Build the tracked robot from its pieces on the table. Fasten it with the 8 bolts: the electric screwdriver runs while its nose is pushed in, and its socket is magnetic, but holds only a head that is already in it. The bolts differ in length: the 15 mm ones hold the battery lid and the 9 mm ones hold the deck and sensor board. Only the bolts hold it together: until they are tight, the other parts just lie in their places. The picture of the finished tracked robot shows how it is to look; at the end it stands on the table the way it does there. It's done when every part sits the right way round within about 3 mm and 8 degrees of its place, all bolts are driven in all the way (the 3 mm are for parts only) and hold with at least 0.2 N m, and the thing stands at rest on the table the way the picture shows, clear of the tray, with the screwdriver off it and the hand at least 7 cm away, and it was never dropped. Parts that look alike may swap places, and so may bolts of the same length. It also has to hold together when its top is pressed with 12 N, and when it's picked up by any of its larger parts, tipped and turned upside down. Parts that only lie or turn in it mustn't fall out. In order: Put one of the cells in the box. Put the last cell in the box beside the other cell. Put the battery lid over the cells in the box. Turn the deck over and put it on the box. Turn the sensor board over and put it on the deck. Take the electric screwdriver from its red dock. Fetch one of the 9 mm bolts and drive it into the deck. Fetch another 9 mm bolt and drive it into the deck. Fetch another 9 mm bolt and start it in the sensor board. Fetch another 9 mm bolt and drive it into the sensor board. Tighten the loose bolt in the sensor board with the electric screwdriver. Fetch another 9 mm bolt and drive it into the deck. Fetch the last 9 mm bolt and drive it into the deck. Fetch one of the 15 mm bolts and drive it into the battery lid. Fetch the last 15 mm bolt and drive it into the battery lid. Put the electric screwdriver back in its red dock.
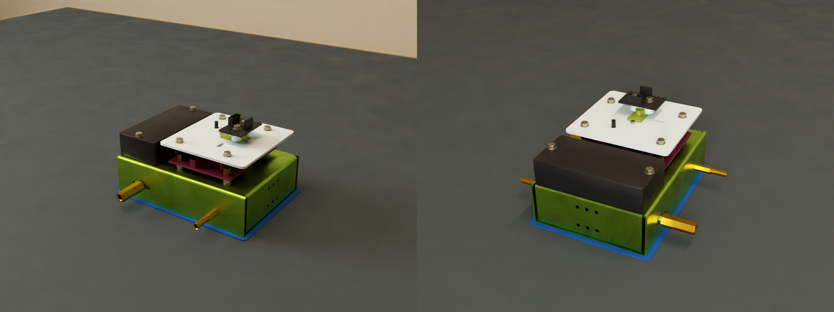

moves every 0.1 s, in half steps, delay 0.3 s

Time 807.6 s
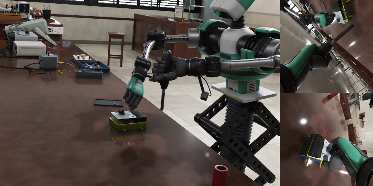C515 R501619609459591493518500402006t518532606i518562608m507544574r490540566l479539559e530554716 L516566549404510472526482405000t536437603i520464570m505465570r491470566l479471565e650540543

hold
Ll499488483
Ll498488483
hold
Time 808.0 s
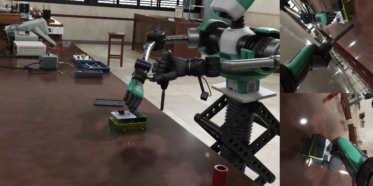C515 R501621609459591493518500402006t518532606i518562608m507544574r490540566l479539559e530555716 L516566549404510472526482405000t536437603i520464570m505465570r491470566l479471565e650540543

hold
hold
Ll499488483
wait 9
Li501493486m501490486l498488483
hold
hold
Lm500490486
hold
hold
hold
hold
hold
hold
hold
Ll499488483
hold
Lm499490486
hold
hold
hold
hold
Lm500490486
R500500500
R500502500
R501502501 Ll498488483
hold
hold
R500500500
hold
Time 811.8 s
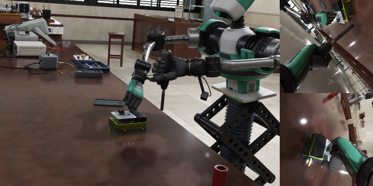C515 R501621609459591493518500402006t518532606i518562608m507544574r490540566l479539559e530555716 L516566549404510472526482405000t536437603i520464570m505465570r491470566l479471565e650540543

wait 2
Ri500499500
Rt500501500
Rt500503499i500497499m500500498r500501498l500500499
Rt500504498i500497498m500500497r500500497l500500497
Rt500503499m500500497l501500497 Li502493486
Ri500498499m500500497r500500497
Rt500501500i500499500m500500497r500500497l501501498
Rm500500497l500500498 Lm501490487
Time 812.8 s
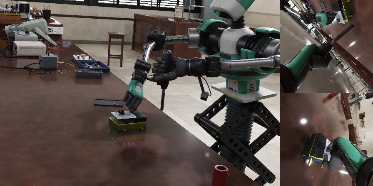C515 R501621609459591493518500402002t518534606i518559607m507544573r490540565l478539558e530555716 L516566549404510472526482405000t536437603i520464570m505465570r491470566l479471565e650540543

Rt500501499i500499500m500500497r499501497l500501498
Rt500501500
Rt500501500i500499500m500500498l500501499 Ll499488483
Rt500501500i500499500r500501499
Rt500501500i500499500 Lm500490486
Rt500501500i500499500 Li501493487
Rt500501500i500499500
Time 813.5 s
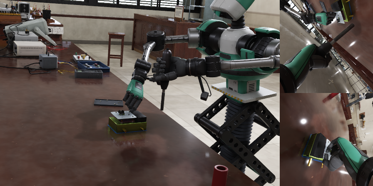C515 R501621609459591493518500402000t518538605i519557606m507544566r490541559l479541553e530555716 L516566549404510472526482405000t536437603i520464570m506465570r491470566l479471565e650540543

Lm499490486
Rt500501500i500499500
Rt500501500i500499500
Rt500501500i500499500
Rt500501500i500499500 Ll498488483
Rt500501500i500499500
Rt500501500i500499500
Rt500501500i500499500 L500498500m500492490r499492489l499490488
Rt500501500i500499500 Li500494490l499489488
Rt500502500 Lm500491490
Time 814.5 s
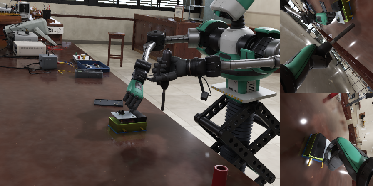C515 R501621609459591493518500402000t518540605i519554606m507544566r490542559l479541553e530555716 L517566549404510472526482405000t535436603i520462567m505463567r491468562l479469560e651540543

Ri500498500 Li500494491
Lr499493492l500491489
Rt500502499 L501498501r499492493
Ri501497499 Lm501494490
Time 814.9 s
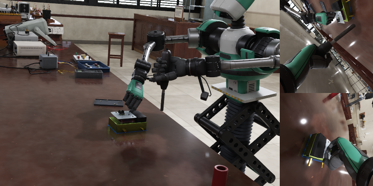C515 R501621609459591493518500402000t518540605i519554607m507544566r490542559l479541553e530555716 L516566549404510472526482405000t535437604i520462564m505461567r491467560l478468559e650540543

hold
Rt500503499 Lr499492494l500493490
Li501493494
L497498500i500494495m500495490r498493495l500493490
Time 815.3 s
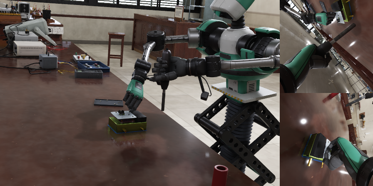C515 R501621609459591493518500402000t518540606i519554608m507544566r490542559l479541553e530555716 L516566549404510472526482405000t535437603i520462564m506461567r491467560l478467559e650540543

Li500493495
Li500493495m499495489r498492494
hold
L501498501
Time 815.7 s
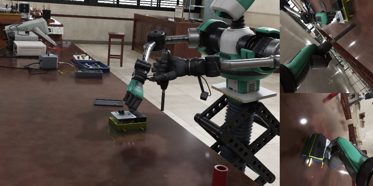C515 R501621609459591493518500402000t518541606i520553608m507544566r490542559l479541553e530555716 L516566549404510472526482405000t535437603i520461565m506461567r490466561l478467559e650540543

Lm500495490r500493494
L499500501500500497500i501493495m500495490r500493494
hold
Lr499493493
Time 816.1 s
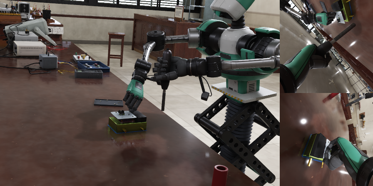C515 R501621609459591493518500402000t518541606i520553608m507544566r490542559l479541553e530555716 L517565549404509472526482405000t535436603i520461565m505461567r490466562l478467559e651540543

hold
Lm500495489r499493492
Li501493494
hold
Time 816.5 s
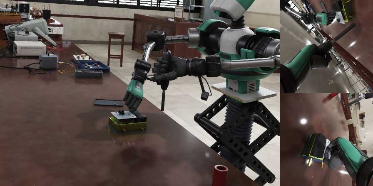C515 R501621609459591493518500402000t518541606i520553608m507544566r490542559l479541553e530555716 L517566549404510472525482405000t535436603i520460566m505461567r491465562l478467559e651540543

hold
hold
hold
hold
hold
Ll499493491
hold
hold
Lr499493492
Li500493494
hold
hold
hold
hold
hold
Lm499494489l500493490
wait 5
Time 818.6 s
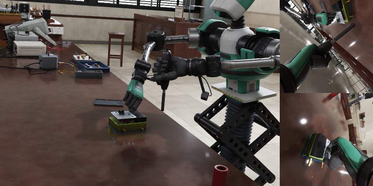C515 R501621609459591493518500402000t518541606i520553608m507544566r490542559l479541553e530555716 L517566549404510472526482405000t535436603i520461566m505461566r491466562l478467559e651540543

Lm500494489
hold
hold
hold
hold
Ll500493491
hold
hold
Lm500494489
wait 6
R500496500
R500494500i500498499
R501492501
R501490501 Li501494493
R501490501m500500501
R503490500
R503490500r500500501 Li501493494
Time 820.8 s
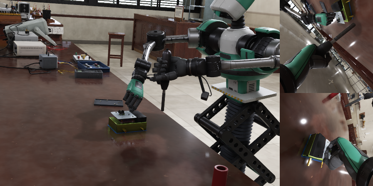C515 R501620610459591493518500402000t518541606i519553608m507544566r490542559l479541553e530554716 L517566549404510472526482405000t535436603i520461565m505461566r491466562l478467559e651540543

R500492500
hold
R500498500
Rl500500501 Lm501494490
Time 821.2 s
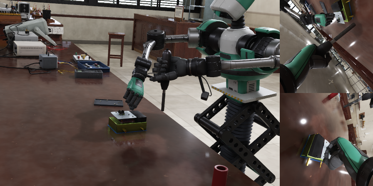C515 R502618609459591493518500402000t518541606i519553608m507544567r490542559l479541553e530554717 L517566549404510472526482405000t535436603i521461565m505461566r491466561l478467559e651540543

hold
R501498501 Li500493494
Lm500494490r498493493
Ll499493491
hold
Lr499493493
hold
hold
Lm499494490
Rt500502499
Ll500492491
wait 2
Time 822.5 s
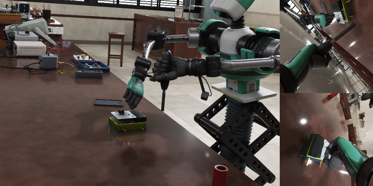C515 R501618609459591493518500402000t518541606i519553608m507544567r490542560l479541554e530554717 L517566549404510472526482405000t535436603i520461565m505461566r490466562l478468559e651540543

hold
Lm500494490
Li501493495
Lr500493493
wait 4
Li500493494r499493493
hold
hold
Ll499493491
hold
hold
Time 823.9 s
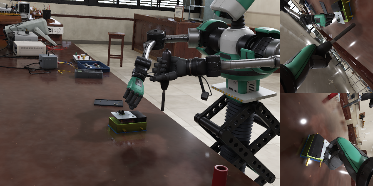C515 R501618609459591493518500402000t518541606i519553608m507544567r490542560l479541554e530554717 L517566549404510472526482405000t535436603i520461566m505461566r491465562l478467559e651540543

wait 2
Ll500493491
Li501493494
Lr498493492
hold
R497496511
R491494525
R489492535
R489492538m500500501l500499500
R489492538501498499500 Lm501494490r499493493
R487490539502496496500 L500498500
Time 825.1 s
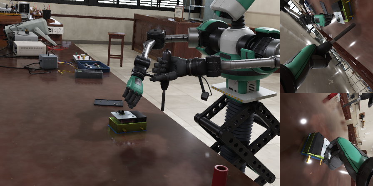C515 R500618613459591493518500402000t518541606i519553608m507544567r490542560l479541554e530553719 L517566549404510472525482405000t535436603i520461566m505461566r490466562l478467559e651540543

R484484548502494493500
R481480562505490490500 Lm500494490
R479482577506484486500r500500501
R480492587508478482500e511502550 Lr500493492
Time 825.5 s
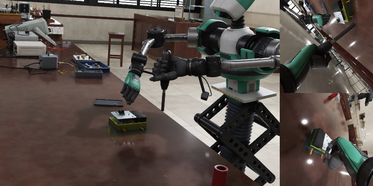C515 R498616621461592492520501402000t518541606i519553608m507544568r490542560l479540554e530553726 L517566549404510472526482405000t535436603i520461566m506461566r490466562l478467559e651540543

R478504594508478479500
R477510595508478479500
R477514595508478479500
R478516594508478479500
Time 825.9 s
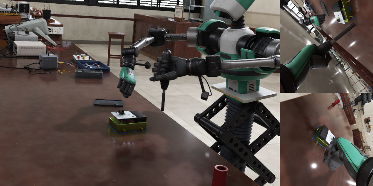C515 R494613637471595492533502405000t518541606i519553608m507544568r490542561l479540554e532552737 L517566549404510473525482405000t535436603i520461566m506461566r491466562l478467559e651540543

R478520594509478478500e503508503 Lm499494490r499493493
R477526593511478479500
R477534590509478481500
R480542587508480482500
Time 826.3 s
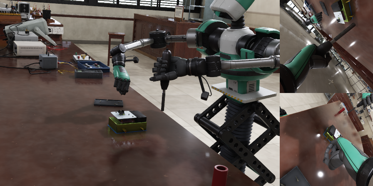C515 R490616657487599493547500412000t518541606i519553608m507544568r490542561l479540554e534556743 L517566549404510472525482405000t535436603i520461566m506461566r491466561l478467559e651540543

R483544576508482485500
R486546562508486488500
R491540541506490492500 Lm500494490
R496534523503494494500e495508474 Lr498493493
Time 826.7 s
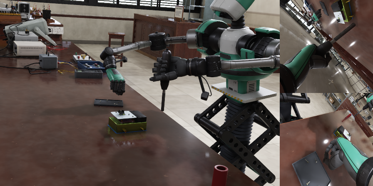C515 R485623676501600497560497420000t518541606i519553608m507544568r490542561l479540554e534559741 L517566549404510472526482405000t535436603i520461566m505461566r491466562l478467559e651540543

R501528510503498497500 Li500493494
R500524503
R500516503
hold
